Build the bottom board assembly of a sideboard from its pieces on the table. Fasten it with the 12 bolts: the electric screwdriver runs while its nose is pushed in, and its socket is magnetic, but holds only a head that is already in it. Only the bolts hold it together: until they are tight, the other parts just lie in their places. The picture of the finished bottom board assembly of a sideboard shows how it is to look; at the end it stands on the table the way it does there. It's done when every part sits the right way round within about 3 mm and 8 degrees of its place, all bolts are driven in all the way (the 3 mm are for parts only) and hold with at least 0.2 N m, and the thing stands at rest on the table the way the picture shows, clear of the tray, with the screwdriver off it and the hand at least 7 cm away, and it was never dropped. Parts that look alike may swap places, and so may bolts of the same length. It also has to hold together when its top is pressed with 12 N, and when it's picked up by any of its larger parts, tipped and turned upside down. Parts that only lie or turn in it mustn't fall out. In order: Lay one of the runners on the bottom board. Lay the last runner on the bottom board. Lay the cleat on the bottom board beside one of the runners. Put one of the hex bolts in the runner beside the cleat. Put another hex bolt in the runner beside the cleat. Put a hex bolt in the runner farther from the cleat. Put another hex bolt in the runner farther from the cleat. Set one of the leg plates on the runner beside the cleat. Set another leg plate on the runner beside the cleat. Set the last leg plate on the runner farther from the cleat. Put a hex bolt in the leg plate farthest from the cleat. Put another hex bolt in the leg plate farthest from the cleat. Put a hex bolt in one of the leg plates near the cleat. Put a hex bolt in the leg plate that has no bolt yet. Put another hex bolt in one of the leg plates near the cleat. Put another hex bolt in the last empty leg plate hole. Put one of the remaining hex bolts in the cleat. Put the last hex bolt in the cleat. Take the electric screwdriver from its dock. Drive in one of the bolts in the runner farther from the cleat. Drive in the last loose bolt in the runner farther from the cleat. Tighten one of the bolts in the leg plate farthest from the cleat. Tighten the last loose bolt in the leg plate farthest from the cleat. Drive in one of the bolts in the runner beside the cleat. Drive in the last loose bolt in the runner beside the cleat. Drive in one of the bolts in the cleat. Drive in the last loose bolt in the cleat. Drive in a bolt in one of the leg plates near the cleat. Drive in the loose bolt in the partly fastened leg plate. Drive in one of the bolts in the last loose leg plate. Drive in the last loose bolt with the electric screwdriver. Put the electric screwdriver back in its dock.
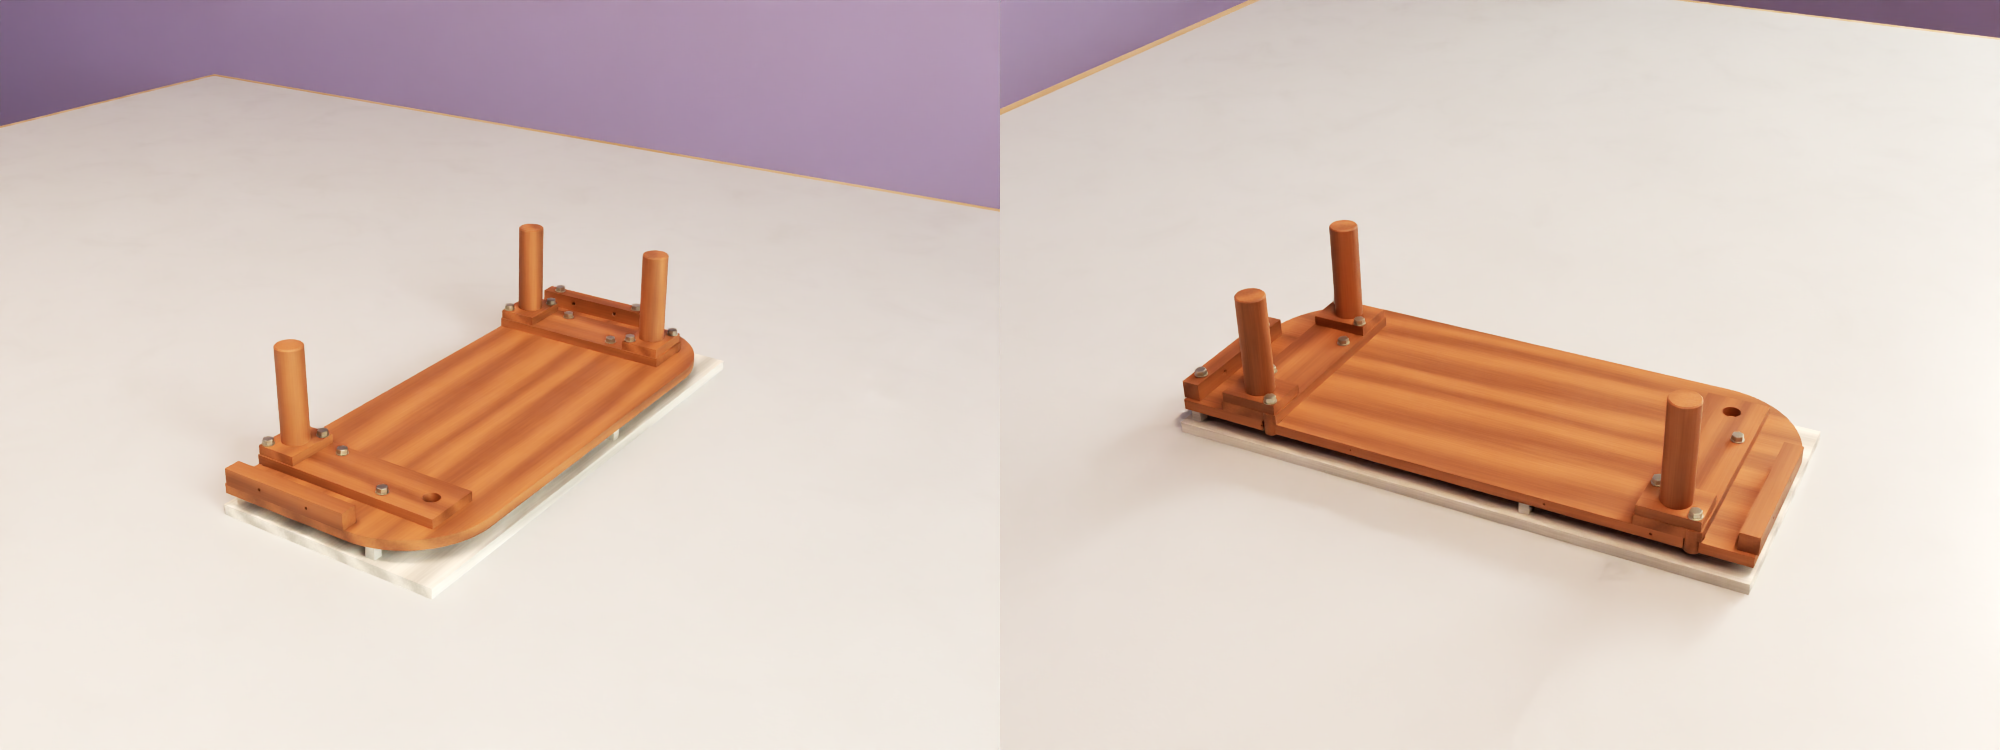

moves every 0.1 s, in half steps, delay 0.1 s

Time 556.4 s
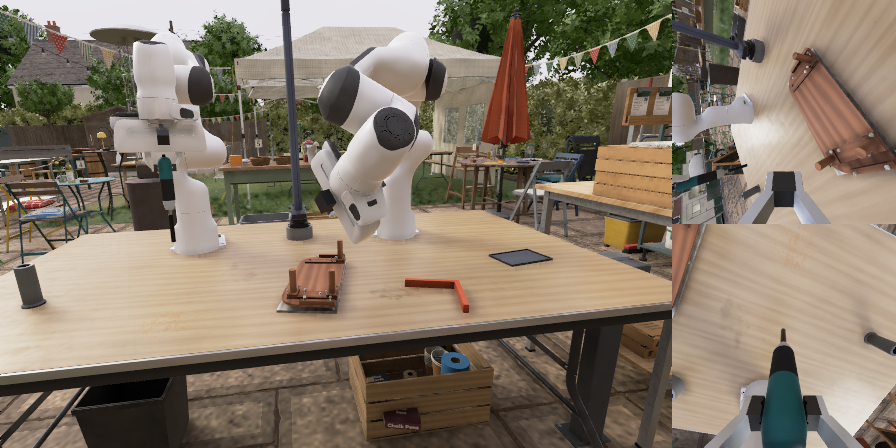C515 R399516470498600494411496455032e366437585 L497538439463558572547579460000e552460503

R602500526501476497500 L507532524524446468500
R602500526501476497500 L505534520525448470500
R603504525502476499500 L504534519525448470500
R603504525502476499500 L501532518526446472500
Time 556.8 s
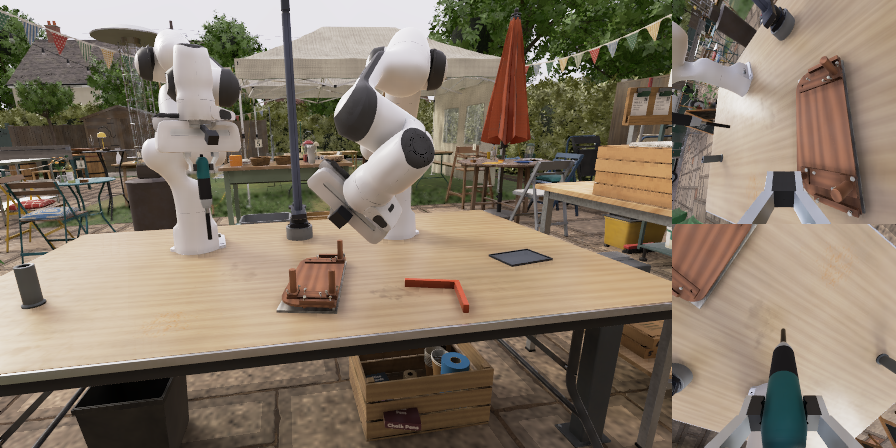C515 R420517476500600495420497440032e364435580 L499545444450556566573568498000e553454507

R602504526502476499500 L501534518526446474500
R603504525503476498500 L502536515526444476500
R603508525503476498500 L501538513527444478500
R605508524503476498500 L500538512528444480500
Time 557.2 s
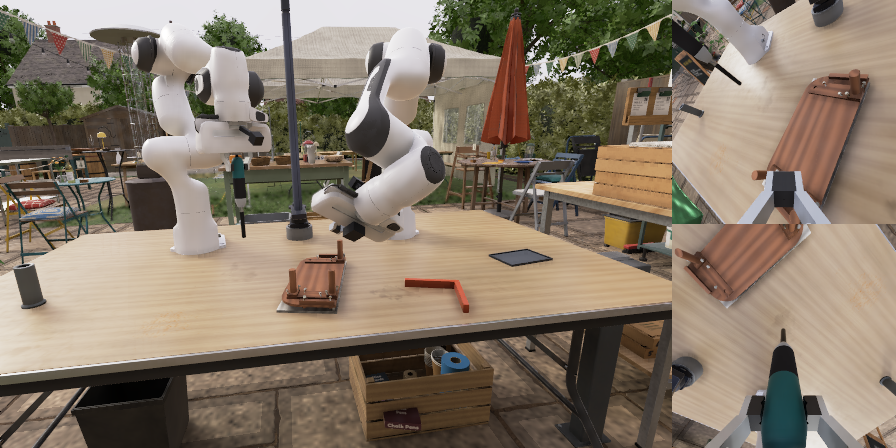C515 R441518481500600496431497427032e368431571 L499552447436555554577549541000e553450511

R606506525502478499500 L499540510529444482500
R604506526502478499500 L497540511528442484500
R602506526503478498500 L497542511530442488500e489492509
R598508523504482500500 L496544509529444491500
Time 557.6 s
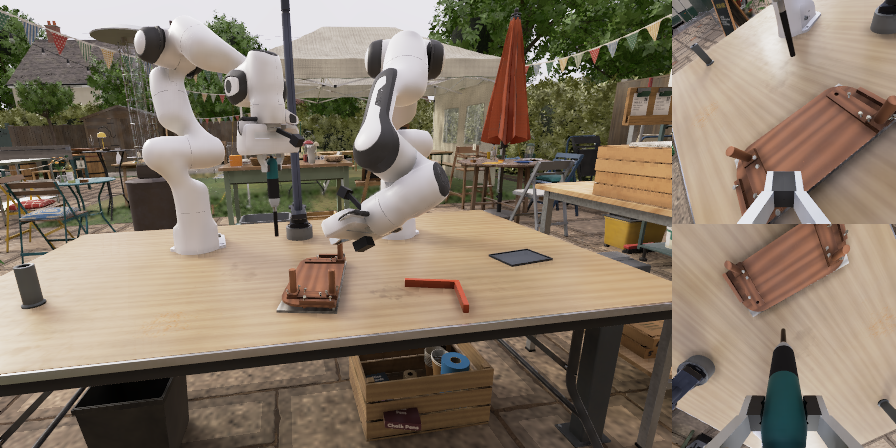C515 R462520487500600498444498417032e376428560 L499560449424554536557527578000e553447514

R595508522502486499500 L495548507528448493500
R584508519502490499500 L494548510525456495500
R566506516 L494546510519466496500
R545504511 L497534506512476498500
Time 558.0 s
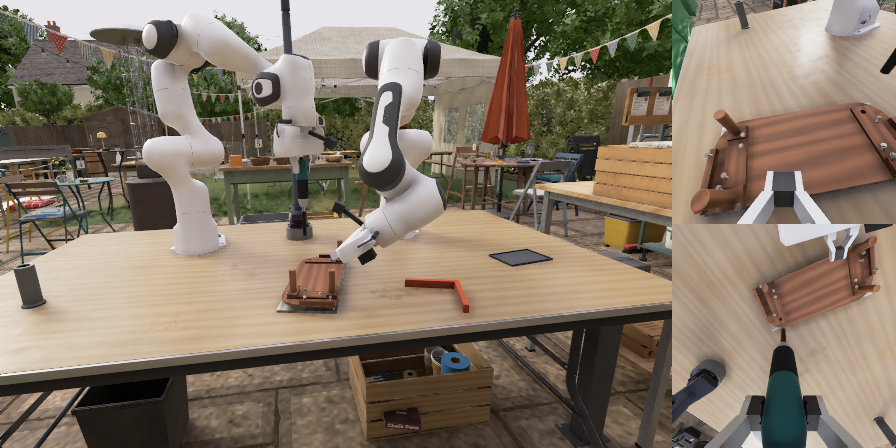C515 R481522492499600499453499412032e386427550 L498570451417552517524506597000e551448514

R526502506499498498500 L500524504506488499500
R514502501 L501510502502494499500
hold
hold
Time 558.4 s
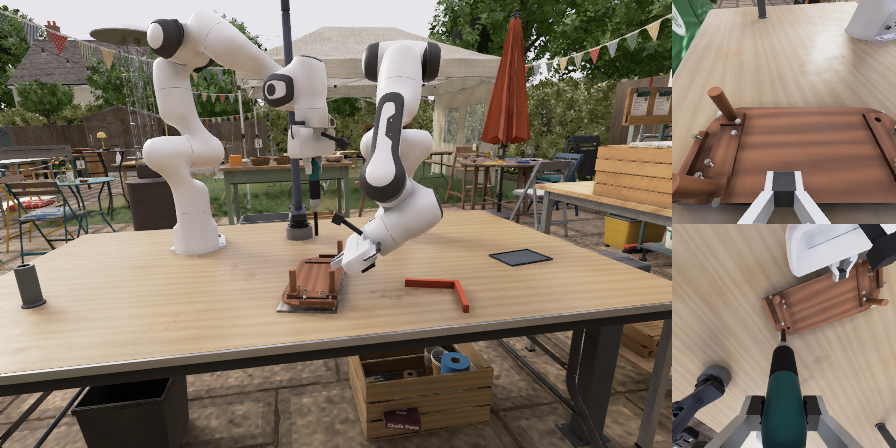C515 R487523493500600499455499411032e390427547 L498575452415552510512499599000e551449512

hold
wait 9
L500504500
L500508500
L500518500
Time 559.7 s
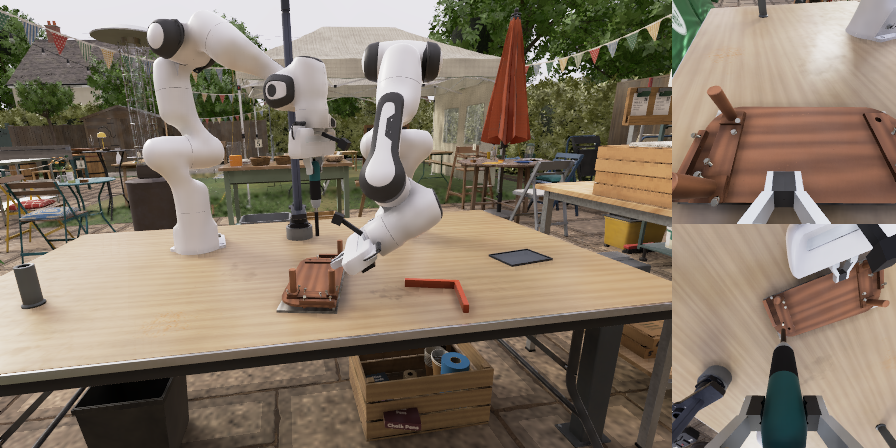C515 R487523493500600499454499411032e390427547 L498575452416553510512500599000e551449512

L499528498
L499532498
L499528498
L500522500
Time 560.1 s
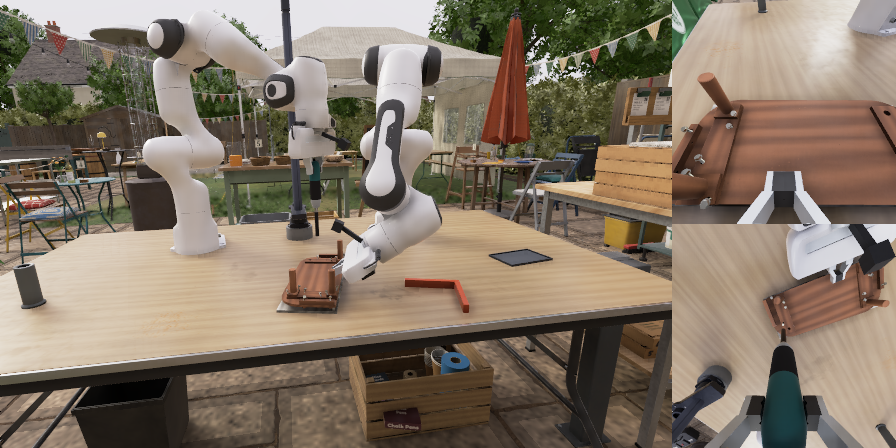C515 R487523493500600499455499411032e390427547 L497581452416553510512500599000e551453509

L500516500
L500508500
L500504500
L500504500
